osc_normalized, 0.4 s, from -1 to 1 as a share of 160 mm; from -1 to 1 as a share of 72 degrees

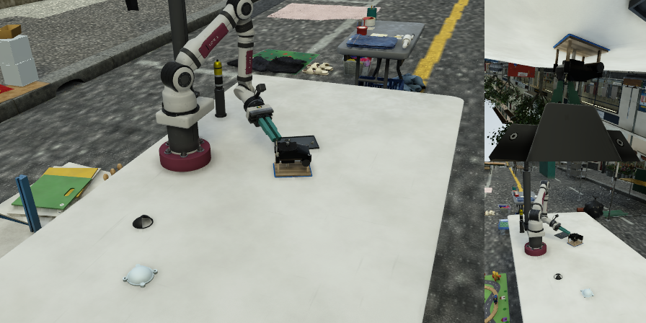R 292 78 858, 72 -61 -33, 64 77 -3, 8. Camera 815 -1242 1535, -39 79 -47, 91 42 -4

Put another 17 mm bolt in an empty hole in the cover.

[0.001, 0.003, -0.048, -0.004, 0.010, 0.000, 0.99]
